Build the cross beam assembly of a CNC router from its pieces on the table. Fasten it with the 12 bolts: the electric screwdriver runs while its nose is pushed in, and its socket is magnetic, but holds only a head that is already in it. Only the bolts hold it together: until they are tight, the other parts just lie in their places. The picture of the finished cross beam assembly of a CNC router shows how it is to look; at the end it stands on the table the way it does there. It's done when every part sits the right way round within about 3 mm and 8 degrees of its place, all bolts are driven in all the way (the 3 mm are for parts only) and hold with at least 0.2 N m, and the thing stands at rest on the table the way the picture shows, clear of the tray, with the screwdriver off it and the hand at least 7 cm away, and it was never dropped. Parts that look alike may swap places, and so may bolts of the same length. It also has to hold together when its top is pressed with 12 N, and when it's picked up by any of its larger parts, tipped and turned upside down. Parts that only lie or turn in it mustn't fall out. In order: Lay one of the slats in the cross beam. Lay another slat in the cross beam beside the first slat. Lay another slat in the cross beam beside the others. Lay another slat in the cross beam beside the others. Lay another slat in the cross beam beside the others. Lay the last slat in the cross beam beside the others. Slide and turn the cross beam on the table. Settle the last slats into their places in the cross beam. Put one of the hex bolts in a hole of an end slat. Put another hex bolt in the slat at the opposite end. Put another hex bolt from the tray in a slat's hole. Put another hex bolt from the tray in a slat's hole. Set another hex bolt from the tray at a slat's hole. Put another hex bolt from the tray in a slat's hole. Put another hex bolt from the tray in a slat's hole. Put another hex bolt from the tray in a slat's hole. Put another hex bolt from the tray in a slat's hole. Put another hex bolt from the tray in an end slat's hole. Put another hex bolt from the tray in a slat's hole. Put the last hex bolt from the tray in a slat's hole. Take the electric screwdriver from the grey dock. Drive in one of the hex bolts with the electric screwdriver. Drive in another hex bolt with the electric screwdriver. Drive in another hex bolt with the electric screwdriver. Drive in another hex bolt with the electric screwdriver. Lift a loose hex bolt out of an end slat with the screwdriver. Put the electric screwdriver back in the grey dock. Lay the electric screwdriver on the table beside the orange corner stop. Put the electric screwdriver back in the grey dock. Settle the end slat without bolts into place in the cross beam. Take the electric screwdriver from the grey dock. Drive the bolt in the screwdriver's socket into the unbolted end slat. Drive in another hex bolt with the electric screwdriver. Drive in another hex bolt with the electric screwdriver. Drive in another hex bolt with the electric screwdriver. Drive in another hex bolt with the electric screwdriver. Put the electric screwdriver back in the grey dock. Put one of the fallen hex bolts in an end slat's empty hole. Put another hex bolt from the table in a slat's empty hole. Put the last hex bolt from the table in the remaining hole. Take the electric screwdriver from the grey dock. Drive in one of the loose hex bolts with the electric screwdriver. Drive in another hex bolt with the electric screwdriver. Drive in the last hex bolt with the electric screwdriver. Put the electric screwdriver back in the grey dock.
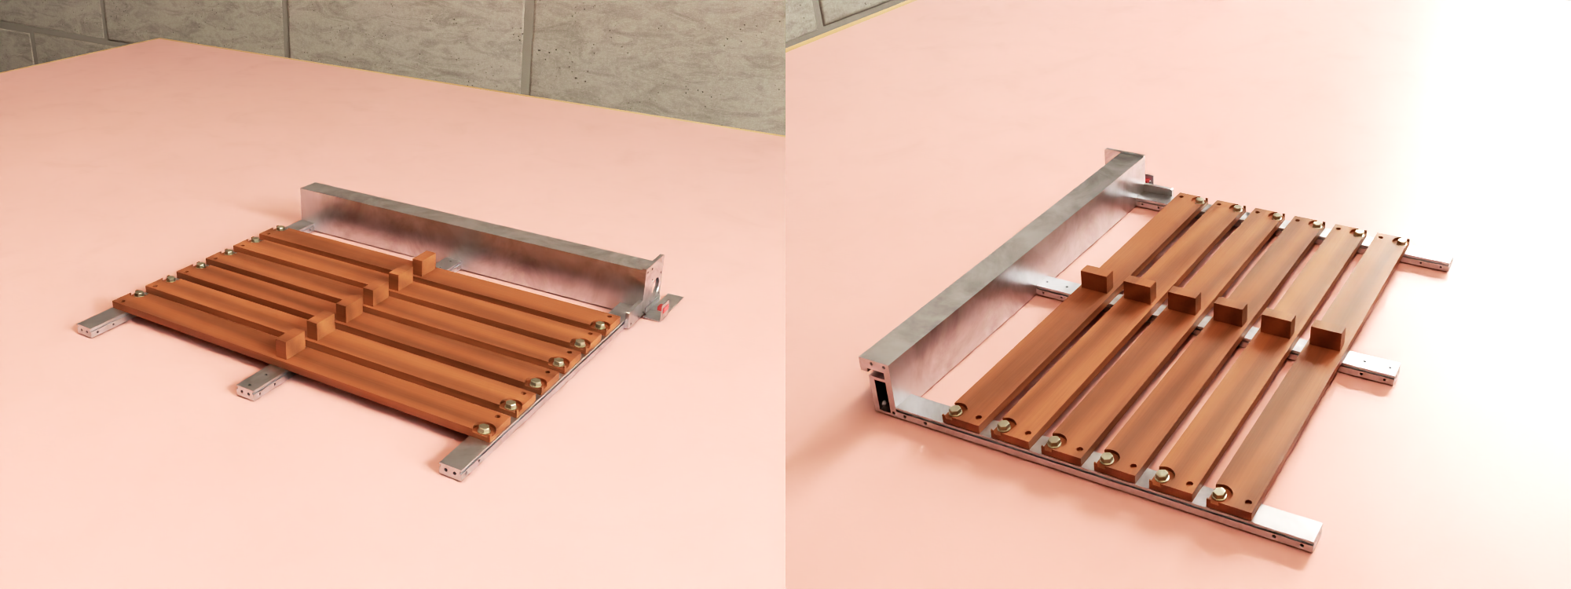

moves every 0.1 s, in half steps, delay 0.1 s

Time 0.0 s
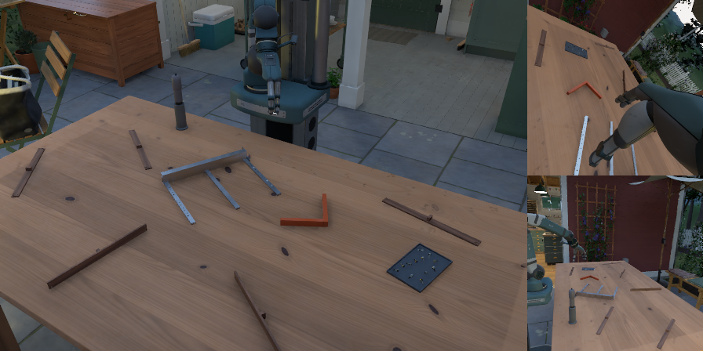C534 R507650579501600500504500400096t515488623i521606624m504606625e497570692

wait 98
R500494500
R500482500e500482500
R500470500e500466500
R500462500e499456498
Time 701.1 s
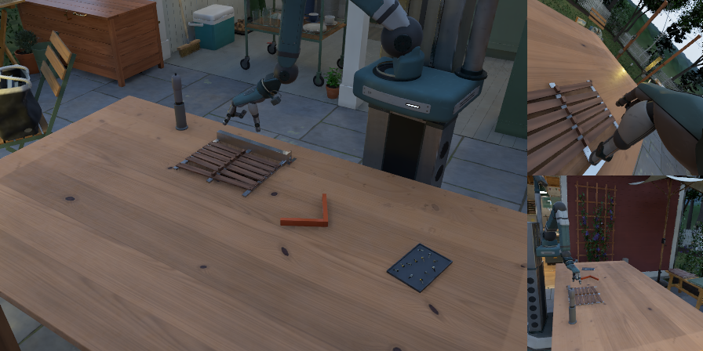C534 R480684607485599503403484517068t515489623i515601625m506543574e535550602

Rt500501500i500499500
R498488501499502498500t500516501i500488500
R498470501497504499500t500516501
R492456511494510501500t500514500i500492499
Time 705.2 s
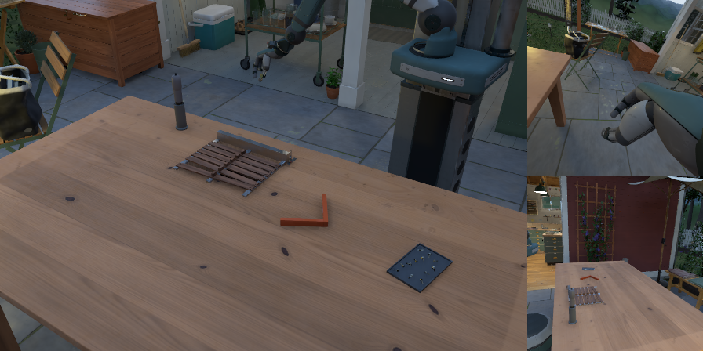C534 R494684710465591479449500586014t515526624i515567626m506543574e571564672

R497500495 B498500508
R490500478500496500500 B501500521
R483500457500492500500 B501500537
R479500441500488500500 B500500551
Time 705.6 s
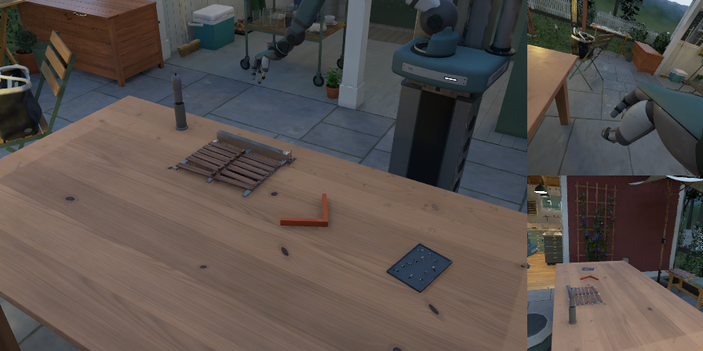C534 R491684701466591477444500583014t515526624i515567626m506543574e572564671

R481500435500488500500 B500500561
R487500441500488500500 B500500568
R492500452500492500500 B500500571
R497498470500494500500 B500500570
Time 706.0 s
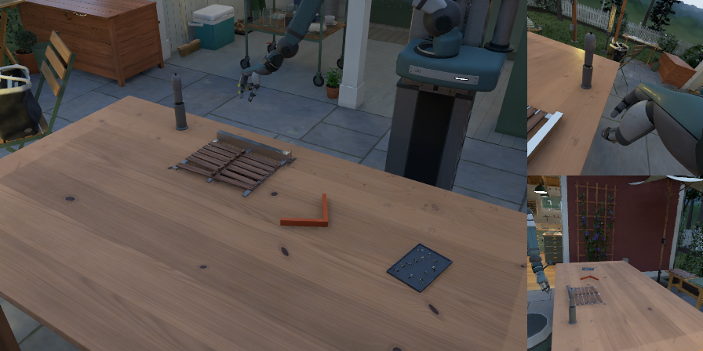C534 R482684652475591468421500562014t515526624i515567626m506543574e567564646

R500498487 B500500567
R500500504500502500500 B500500559
R498500522500504500500 B500500549
R496500539500508500500 B500500536
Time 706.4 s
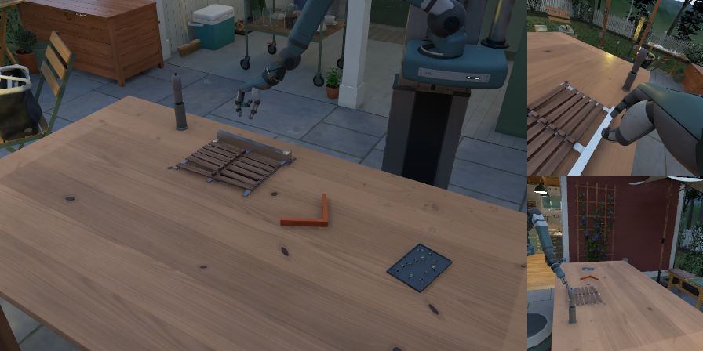C534 R484684625481591464412500547014t515526624i515567626m506543574e568563634

R494500553500510500500 B500500521
R492500566500512500500 B502500507
R492500566500512500500 B510500500
R494500551500510500500 B522500499
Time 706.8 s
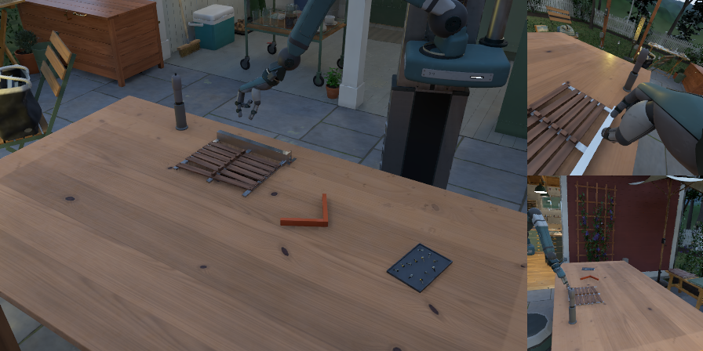C534 R483684628480591464413500549014t515526624i515567626m506543574e569564633

R495500525 B535500500
R499502510 B546500500
B554500500
R501500502 B559500500
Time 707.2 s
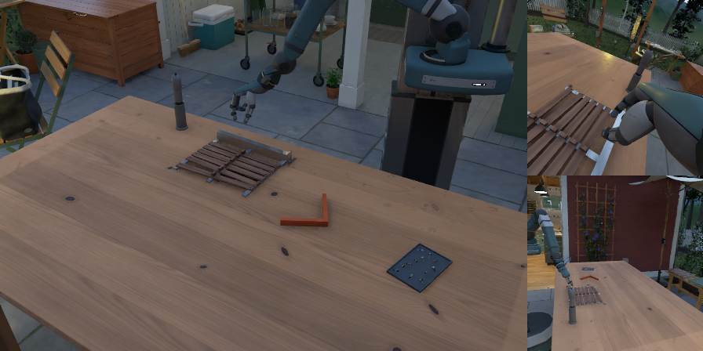C534 R479684617479591465415500552014t515526624i515567626m506543574e566564623

B562500501
B563500501
B559500501
R500500500 B553500501
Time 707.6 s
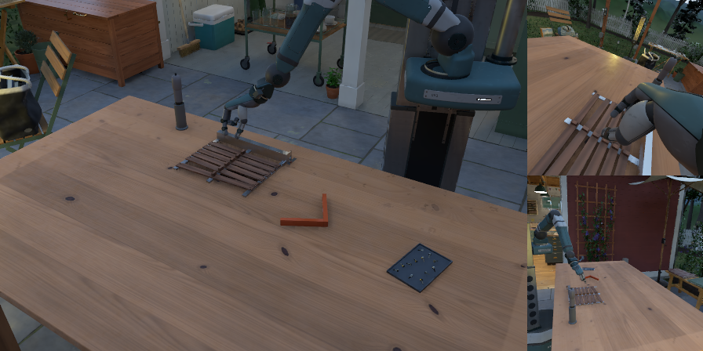C534 R473684591479591465415500552014t515526624i515567626m506543574e560564597

B545500501
R502500504 B534500500
B521500500
B509500500
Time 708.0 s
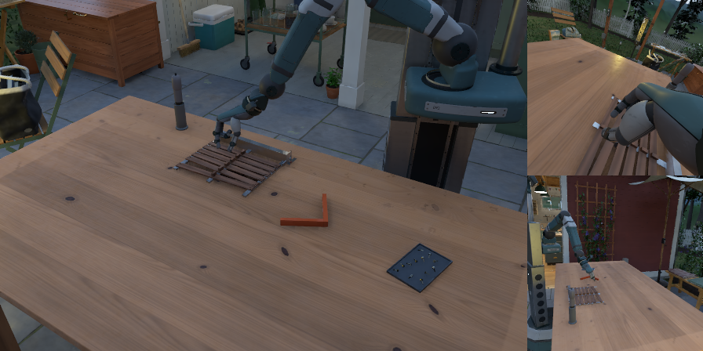C534 R469684573479592466415500552014t515526624i515567626m506543574e555564578

hold
hold
hold
hold
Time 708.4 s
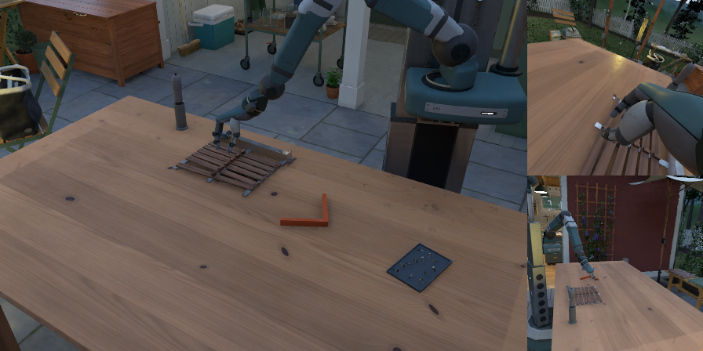C534 R469684572479591465415500552014t515526624i515567626m506543574e555564576

hold
hold
hold
hold
hold
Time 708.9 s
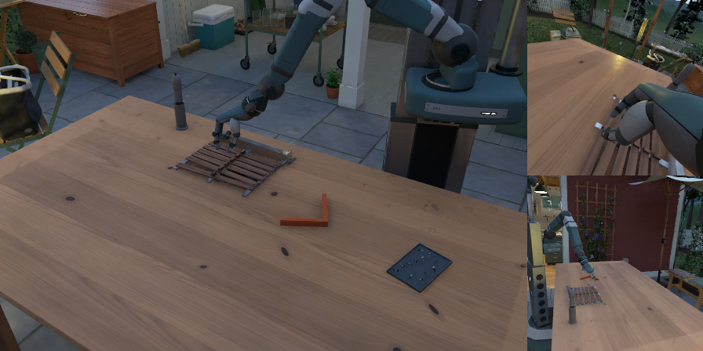C534 R469684572479591465415500552014t515526624i515567626m506543574e555564576

hold
R501500502500500500500
R501500518500504500500
R498500538500506500500
R500502559500510500500
R501506574500514500500
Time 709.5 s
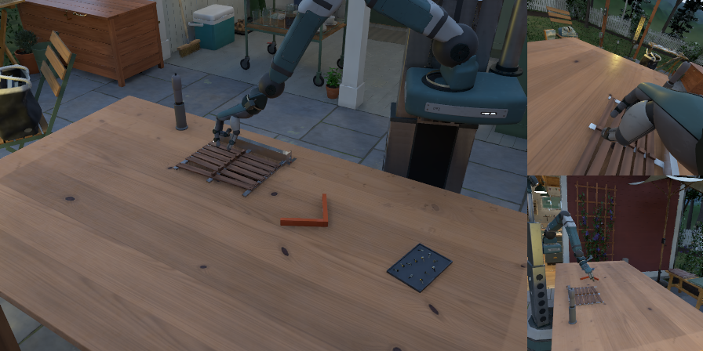C534 R468684578478591466416500555014t515526624i515567626m506543574e555564577

R504522571500514500500
R506540558500510500500
R507552537501506502500
R503556519
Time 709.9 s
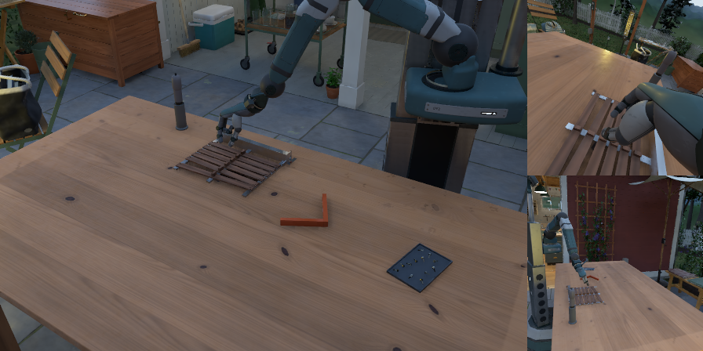C534 R469691591475591468422500562014t515526624i515567626m506543574e553568584

R502546508500502500500
R502534504
R502516504
R501504502
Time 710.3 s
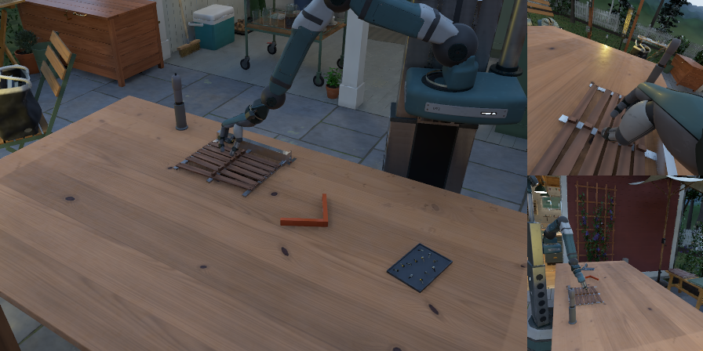C534 R469700593475591468422500563014t515526624i515567626m506543574e550576586

hold
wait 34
R497502495500498500500t500503499i500497499
R489506483500496500500t501507499i501493499m500500498
R482510471500494500500t501508498i501493498m500500497
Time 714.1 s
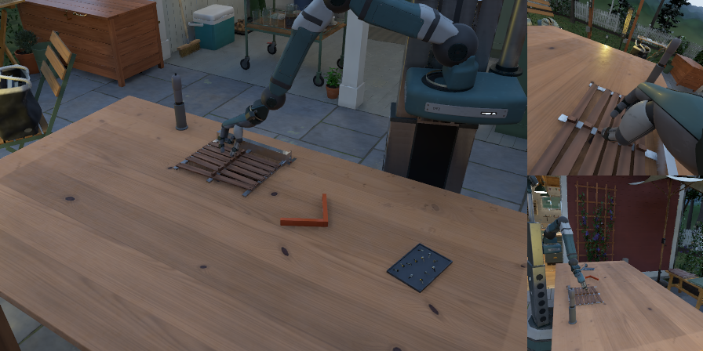C534 R469700592475591468422500562011t515528624i515565625m506543574e549577585

R477514462501494502500i501495499m500500497
R481520465499494503500t499496501i499504501m500500502
R487526475500496500500m500500502
R494526485500498500500m500500502
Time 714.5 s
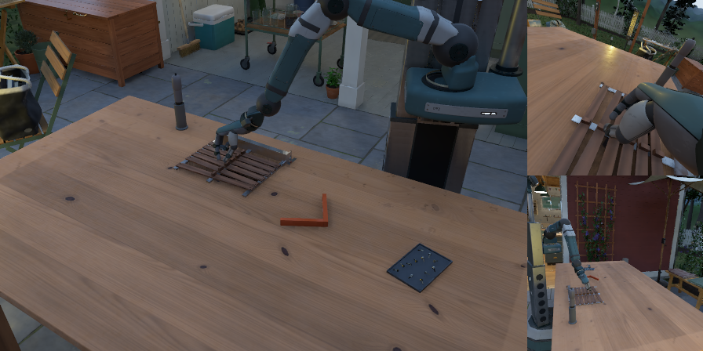C534 R465704585476591467419500559006t515531623i516562625m506543572e547583582

R496522493m500500501
R499518498
hold
R500502500500500500500
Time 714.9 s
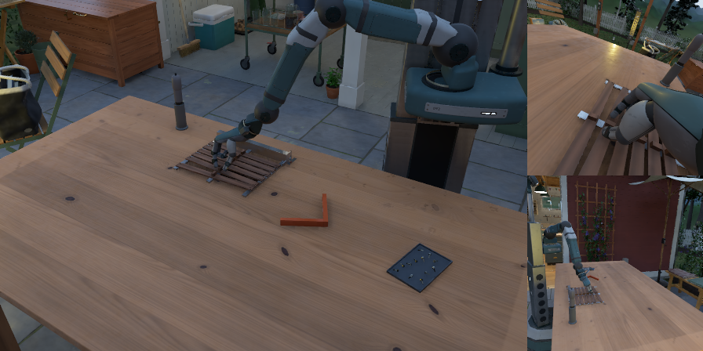C534 R464708583476591467419500558011t515528624i515565625m506543574e546586582

Rt500505500i500496500
Ri500495500
Rt500505500i500495500
Rt500505500i500495500
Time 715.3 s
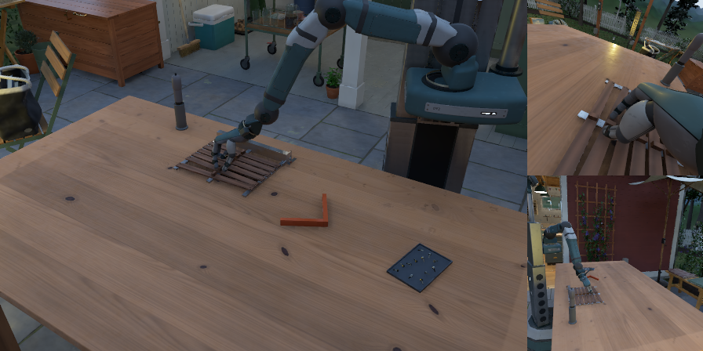C534 R464709583476591467419500558006t515531624i515562626m506543574e546586582

Rt500504500i500495500
Rt500504500i501495500
Rt500505500i501494500
Rt500502499i500498499
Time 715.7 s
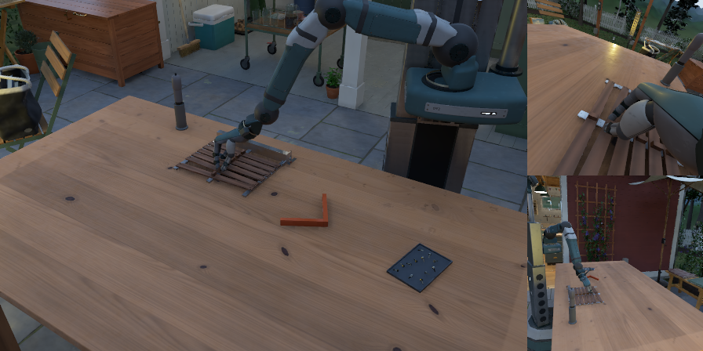C534 R464709583476591467419500558000t515536625i516556626m506543574e546586582

Rt501506498i501493497m500500499
Rt501510497i502490496m500500497
hold
Ri501492498m500500497
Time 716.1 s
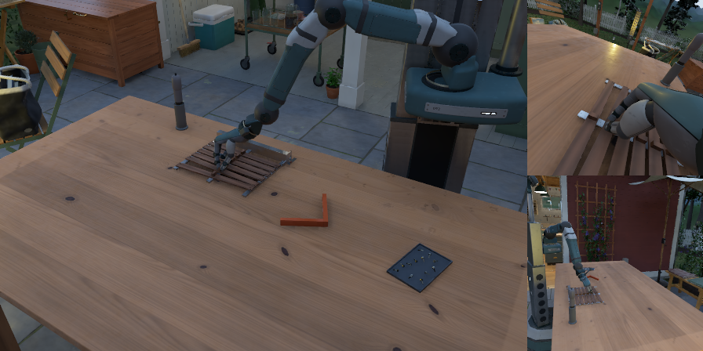C534 R464709583476591467419500558000t515539624i517553625m506543573e546586582

Rm500500497
Rm500500497
Rm500500497
Rm500500497
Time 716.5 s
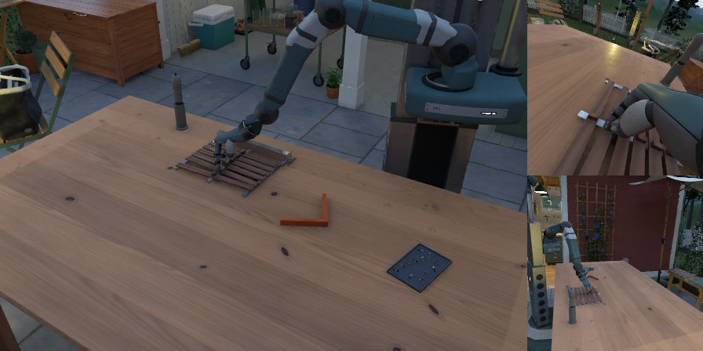C534 R464709584476591467419500558000t515539624i516553626m506543568e546586582

Rm500500497
Rm500500497
hold
Rm500501498
hold
Rm500501499
Rm500501499
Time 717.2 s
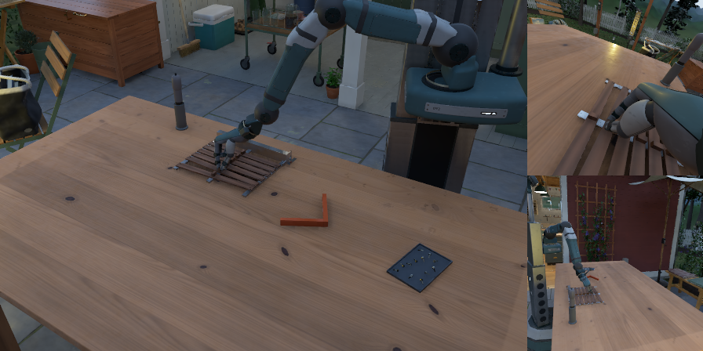C534 R464709584476591467419500558000t515539624i516553626m506545563e546586582

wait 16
R500498500
R501496502500500496500
R499494503
R499496503500498496500
R499498503503498496500
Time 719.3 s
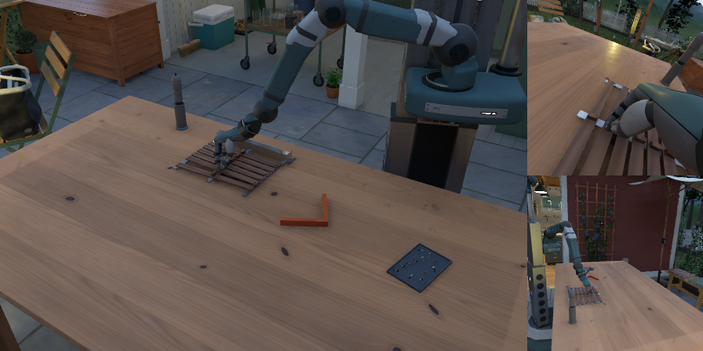C534 R464708584478592467419501558000t515539624i516553626m506545563e546585582

R501500502
R501500502502498499500
R501502502501498502500
R500504500502500504500
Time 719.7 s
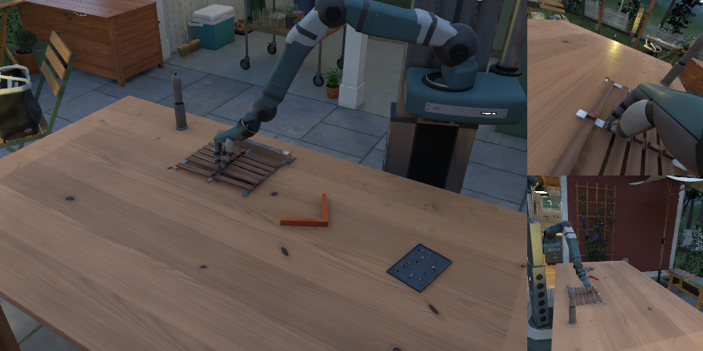C534 R464708584480592468418502557000t515539624i516553626m506545563e546585582

R502504499500500504500
R502504499
hold
hold
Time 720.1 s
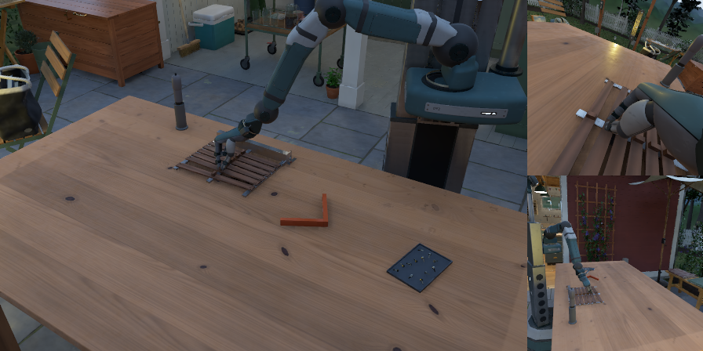C534 R464709584477592468418500557000t515539624i516553626m506545563e546586582

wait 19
Rt500504499i501496499
Rt500501500i500499500
Rt500498500i500502500
Rt500496500i499504500
Rt500490500i499511500m500499502
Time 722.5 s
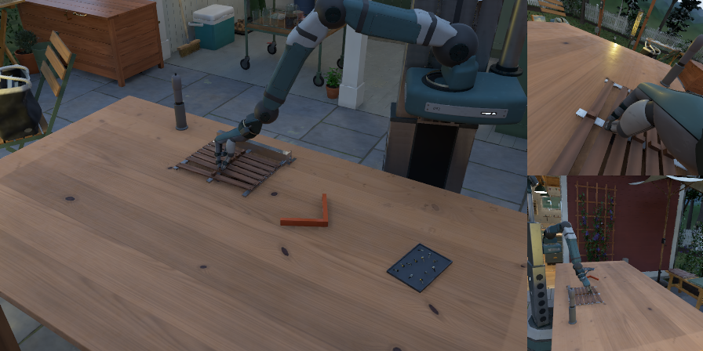C534 R465709584478592468418500557000t515539624i517553626m506545563e546586582

Rt500484500i498517500m500501504
Rt499484500i499511500m500499504
Rt499487500i499507500m500499507
Ri500503500m500499505
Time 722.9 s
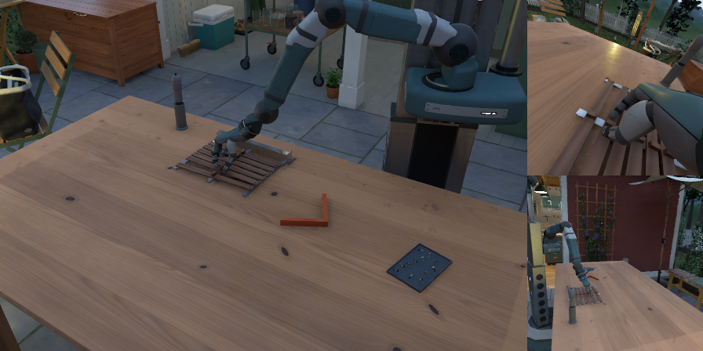C534 R465709584478592468418500557015t516526624i515566625m506545566e546586582

Rm500501504
Rt500501500i500501500m500500504
R500500500t500505500i500496499
R500496500t501510499i501492498m500499499
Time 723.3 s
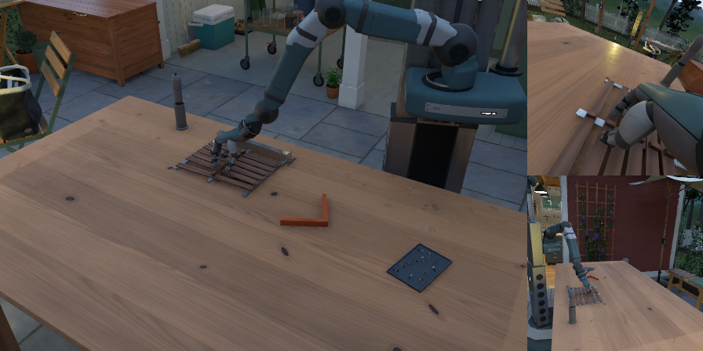C534 R464709584478592468418500557022t515520624i515569625m507544572e546586582

R501488502t501510499i501492499m500500497
R505480502m500500497
R516476500t500504500i500497500m500500497
R529482498t499497501i499506501m500499503
